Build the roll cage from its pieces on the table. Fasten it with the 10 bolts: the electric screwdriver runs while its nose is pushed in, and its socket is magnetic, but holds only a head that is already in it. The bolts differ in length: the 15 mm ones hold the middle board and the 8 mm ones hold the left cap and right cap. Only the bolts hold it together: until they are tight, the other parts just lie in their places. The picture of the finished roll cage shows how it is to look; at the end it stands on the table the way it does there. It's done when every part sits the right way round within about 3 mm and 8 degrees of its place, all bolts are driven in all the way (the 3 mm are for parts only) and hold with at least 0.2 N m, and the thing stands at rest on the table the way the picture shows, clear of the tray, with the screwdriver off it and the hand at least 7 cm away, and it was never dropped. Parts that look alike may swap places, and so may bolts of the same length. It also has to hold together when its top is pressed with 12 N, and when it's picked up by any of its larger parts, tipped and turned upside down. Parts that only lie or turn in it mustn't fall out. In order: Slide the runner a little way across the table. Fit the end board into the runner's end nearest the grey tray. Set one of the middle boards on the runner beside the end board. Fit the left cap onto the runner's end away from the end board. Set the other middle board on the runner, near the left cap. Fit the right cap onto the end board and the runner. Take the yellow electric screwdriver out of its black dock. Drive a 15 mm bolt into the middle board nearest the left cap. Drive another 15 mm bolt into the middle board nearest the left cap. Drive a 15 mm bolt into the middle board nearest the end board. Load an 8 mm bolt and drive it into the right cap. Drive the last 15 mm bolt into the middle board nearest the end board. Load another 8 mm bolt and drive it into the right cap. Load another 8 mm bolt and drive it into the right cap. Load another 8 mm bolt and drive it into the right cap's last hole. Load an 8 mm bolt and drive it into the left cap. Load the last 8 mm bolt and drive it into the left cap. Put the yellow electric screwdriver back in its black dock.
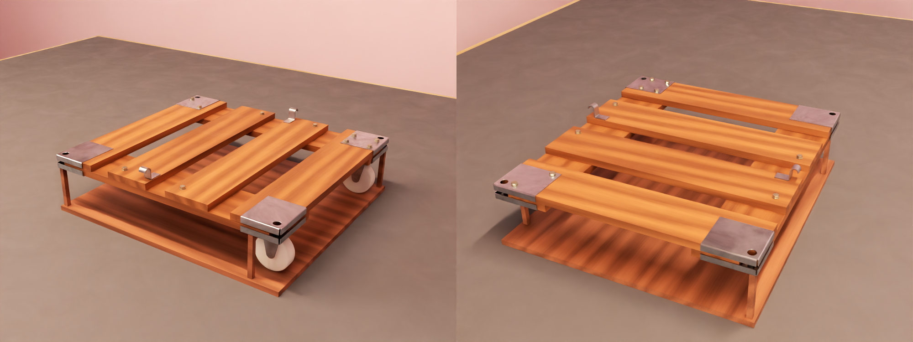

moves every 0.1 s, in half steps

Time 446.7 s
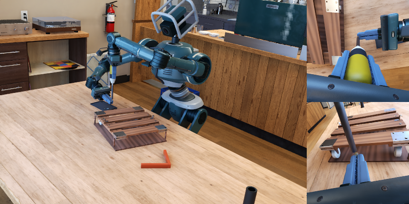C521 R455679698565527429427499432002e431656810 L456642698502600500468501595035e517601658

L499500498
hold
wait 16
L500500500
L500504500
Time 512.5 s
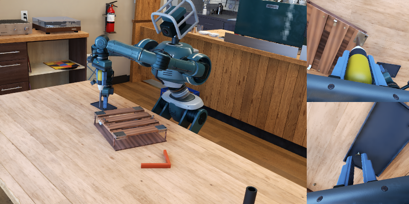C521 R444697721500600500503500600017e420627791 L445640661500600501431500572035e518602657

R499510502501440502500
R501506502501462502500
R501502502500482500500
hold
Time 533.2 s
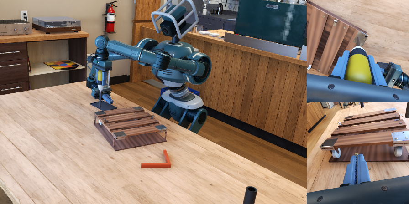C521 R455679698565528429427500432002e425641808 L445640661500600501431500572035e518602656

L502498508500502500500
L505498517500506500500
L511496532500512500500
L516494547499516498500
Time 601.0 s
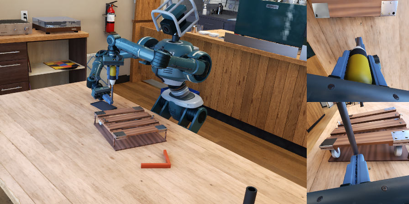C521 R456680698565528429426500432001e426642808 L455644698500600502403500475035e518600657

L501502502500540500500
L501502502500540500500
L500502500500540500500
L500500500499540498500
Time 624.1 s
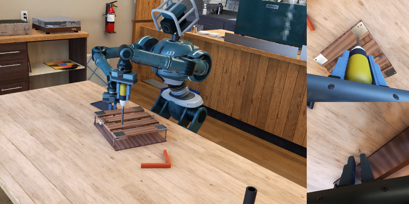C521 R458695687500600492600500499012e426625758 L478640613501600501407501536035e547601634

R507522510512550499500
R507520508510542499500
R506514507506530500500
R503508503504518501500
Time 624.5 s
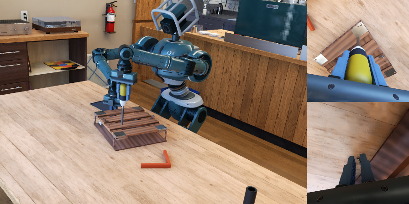C521 R459699689500600499594500467012e428627755 L478640613501600501407501536035e547601634

hold
hold
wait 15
R501502502
R501504502
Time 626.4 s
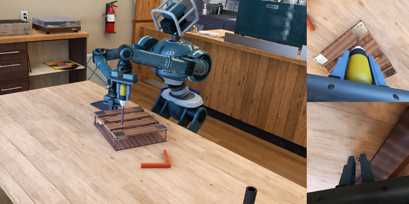C521 R459700689499600500594500466012e428628755 L478640613501600501407501536035e547601634

R501508502
R500510500
R500508500
hold
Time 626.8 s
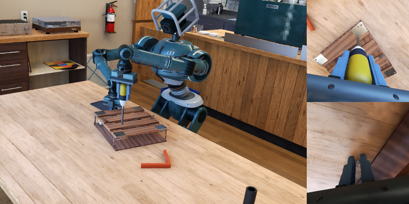C521 R460701689499600500594500466012e428629755 L478640613501600501407501536035e547601634

hold
R500500500500500500488
hold
hold
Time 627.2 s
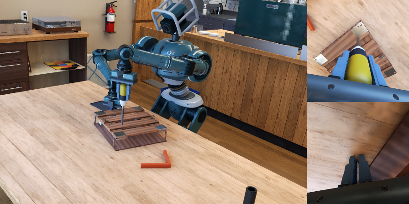C521 R459701689500600500594500466007e428629755 L478640613501600501407501536035e547601634

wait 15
R500498500
R501494502
R499488504
R498484509
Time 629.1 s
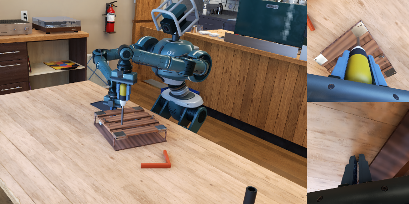C521 R459700689499600500594500466006e428628755 L478640613501600501407501536035e547601634

R501484516
R501490525e489486520
R500500527
R499508525
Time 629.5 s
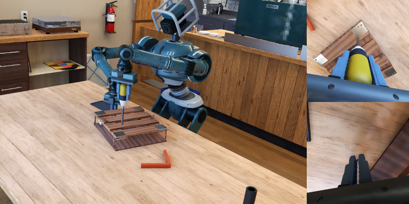C521 R459698694499600499594500466006e426626759 L478640613501600501407501536035e547602634

R500512515
R500516508
R501514502
R498508501498500501514
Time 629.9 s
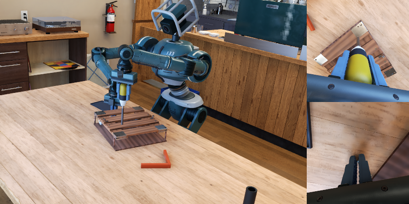C521 R459701696500600500594500466006e426627760 L478640613501600501407501536035e547601634

R500502500498500501505
hold
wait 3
R500500500
R500498500
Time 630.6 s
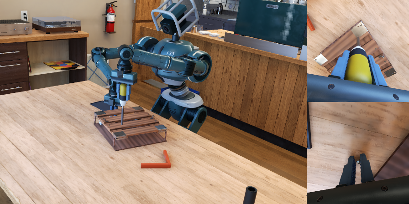C521 R459701696499600499594500466011e425627760 L478640613501600501407501536035e547602634

R500492500
R498482499
R497474497500500500503
R498470492500500500503
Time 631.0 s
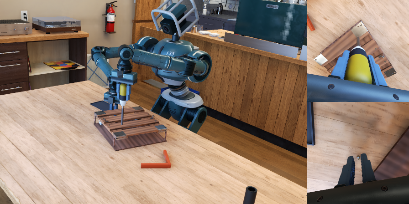C521 R459697695499600499594500466014e425626761 L478640613501600501407501536035e547602634

R496470487500500500494
R494474487
R495484489
R498492494
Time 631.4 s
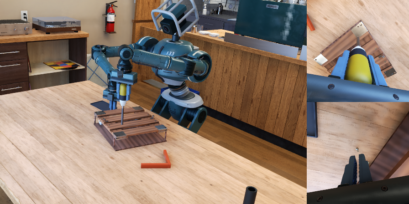C521 R458693693499600499594500466007e425623759 L478640613501600501407501536035e547602634

hold
R500498500
hold
hold
hold
hold
hold
hold
hold
hold
hold
hold
hold
hold
hold
hold
hold
R500500500
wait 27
R500504500
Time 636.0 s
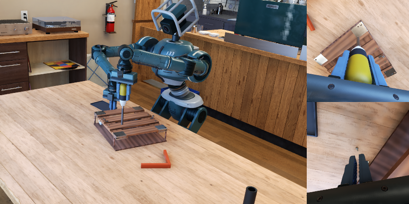C521 R458693693499600499594500466007e426623759 L478640613501600501407501536035e547602634

R500508500
R500514500500502500500
R498518501
R498522501
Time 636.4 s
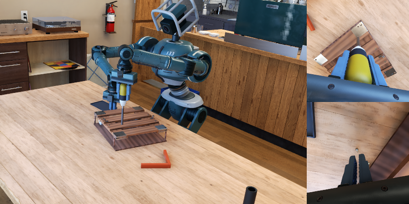C521 R458695693499600499594500465007e426624759 L478640613501600501407501536035e547602634

R499524498500502500500
R499520498
R501514498
R502506499
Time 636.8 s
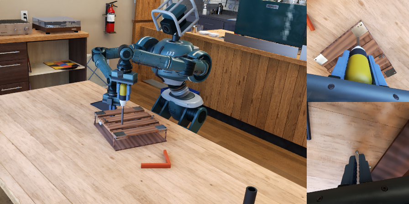C521 R458699692499600499593500464007e426627758 L478640613501600501407501536035e547602634

hold
hold
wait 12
R500502500
R501506502
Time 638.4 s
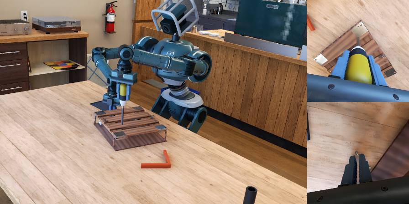C521 R458699692499600499593500464007e426627758 L478640613501600501407501536035e547602634

R501508502
R500508500
R500506500
R500506500
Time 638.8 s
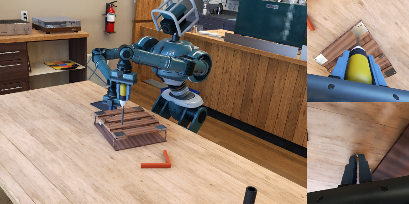C521 R458701692499600499593500464007e426628758 L478640613501600501407501536035e547602634

R501506502
R500500500
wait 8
R500500500500500500493
hold
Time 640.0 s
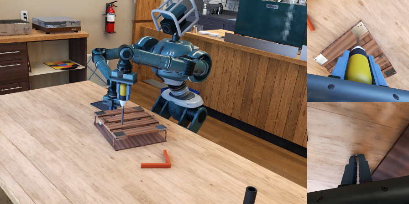C521 R458701692499600499593500464007e426628758 L478640613501600501407501536035e547602634

hold
hold
hold
hold
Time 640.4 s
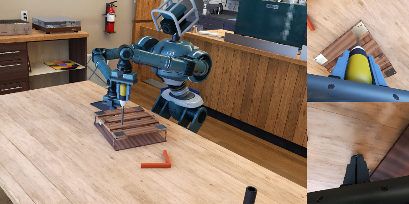C521 R458701692499600499593500464001e426628758 L478640613501600501407501536035e547602634

hold
hold
hold
hold
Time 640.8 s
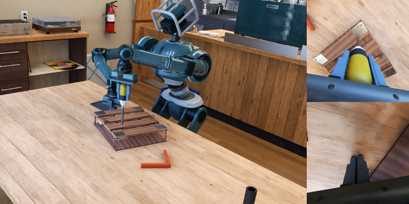C521 R458701692499600499593500464002e426628758 L478640613501600501407501536035e547602634

hold
hold
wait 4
R500494500
R500486500 L499498504
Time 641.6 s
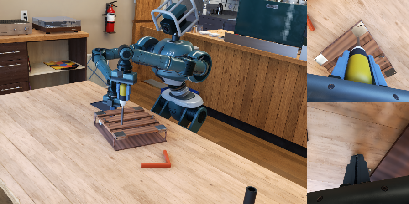C521 R458701692499600499593500464002e426628758 L478640613501600501407501536035e547602634

R499472502499504498500 L494498516500496500500
R499460502497508497500 L490496532500492500500
R497458505493518492500 L485496548500490500500
R496464507489530484500 L480494562500486500500
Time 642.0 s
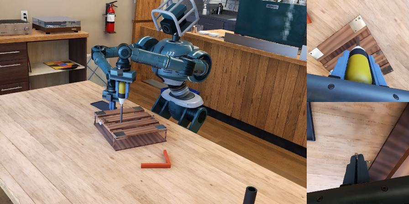C521 R457693693503600495589495455002e425625761 L475640620501600501405501531035e547601635

R495474510484546473500 L476494576500482500500
R493484510480560466500 L476492582500482500500
R493488512480568458500 L476494584500482500500
R493488512482568451500 L477496579500480500500
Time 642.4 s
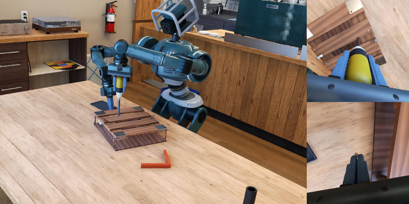C521 R456689695520596479563471428002e421628777 L471639635501600501402501519035e544600636

R493488512485566448500 L477496579500480500500
R491486513490564445500 L476496584500480500500
R492484515493560440500 L477494586501482502500
R490484515496558437500 L476494582501482502500
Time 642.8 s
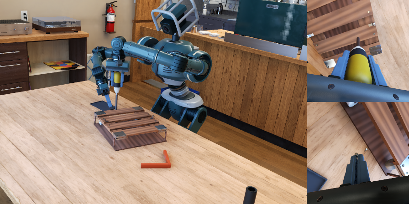C521 R454686698544577454500449414002e422634796 L466638655500600500400500503035e538599639

R490484515501554433500e513516565 L475492578502482499500
R489482513503548430500 L476492582502480499500
R487482514505542430500 L476494582500480500500e463482531
R488482516507538429500 L475494580500482500500
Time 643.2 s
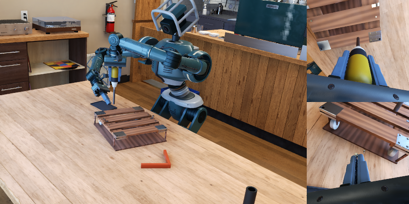C521 R452682701558553438449465422002e425638808 L461637672501600501401501489035e531597645

R490484515510530433500 L473494579500482500500
R489486513508526435500 L471494581501480502500
R491488511506518448500 L474492582501480502500
R494492508505512465500 L476490582500482500500
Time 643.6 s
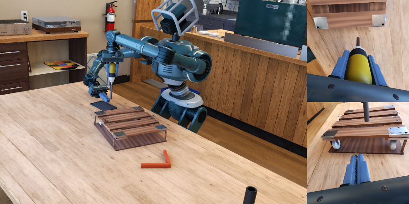C521 R450680704565530430428496431002e428642813 L455636689500600501403500475035e522594654

R499496502503504482500 L478492575500484500500
L481496566500484500500
R502500499499500498500 L485496550500488500500
L489496534500492500500
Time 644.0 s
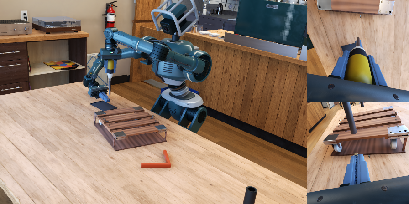C521 R450680704565527430427500432002e428643814 L451636702500600501406501466035e515593663

L495496518
hold
hold
hold
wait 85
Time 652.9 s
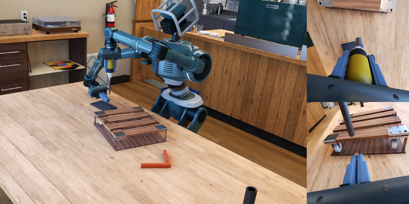C521 R450680704565527430427500432002e428643814 L451635703500600501406501465035e514592664

R500498500502500501500
R500498500506500505500
R500498500512500511500
R500500500515500516500
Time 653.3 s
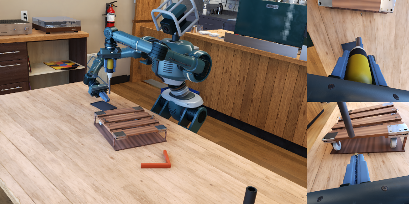C521 R450679704564535431427500432002e428641814 L451635703500600501406501465035e514592664

R498496501518500518500
R498496501520500517500
R498496501517500514500
R501498502512500511500
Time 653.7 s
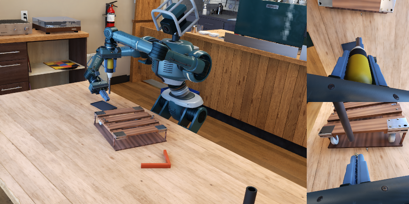C521 R449679704559550436426500432002e426636812 L451635703500600501406501465035e514592665

R501498502
hold
R500500500
hold
R500500500
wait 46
L501500502
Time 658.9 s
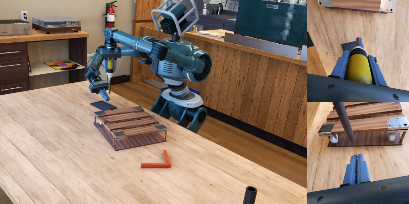C521 R449678704558552437426500432002e425635812 L451635703500600501406501465035e514592664

L499502502
L497508505
L495512506
L495516506
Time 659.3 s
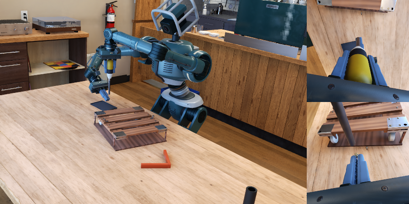C521 R449678704558552437426500432002e425635812 L450637704500600501406501465035e514593665

L495516506
L495514506
L497510505501500502500
R500498500 L499504502
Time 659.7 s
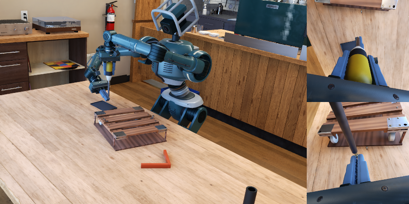C521 R449678704558552437426500432002e425635812 L449641705500600501406500465035e513595665

L500500500
hold
hold
L500498500
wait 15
L500500500
L499502498
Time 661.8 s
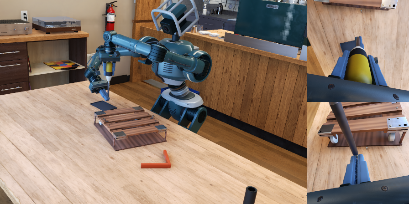C521 R449678704558552437426500432002e425635812 L449641705499600501406500465035e513595665

L499504498
L499504498
L500504500
hold
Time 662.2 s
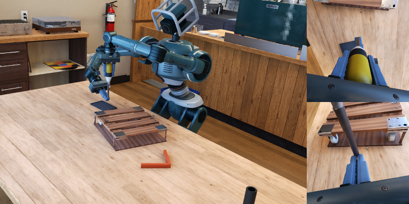C521 R449678704558552437427500432002e425635812 L449642705499600501406500465035e513596665

L502502499500508500500
L502502501500522500500
R500498500500500500500 L502502501500534500500
L501502502499540498500
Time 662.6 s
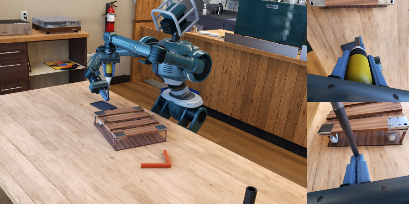C521 R449679704558552437427500432002e425635812 L449642705499600501403500474035e513596665

L501502502499540498500
L500500500500540500500
L502500499500540500500
L502502499500540500500
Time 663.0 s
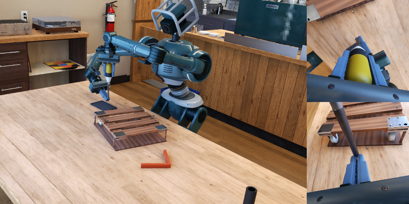C521 R449679704558552437427500432002e425635812 L449642705500600501400500507035e512597665

L502502499500540500500
L502502499500540500500
L502500499500538500500
L500500500499538498500
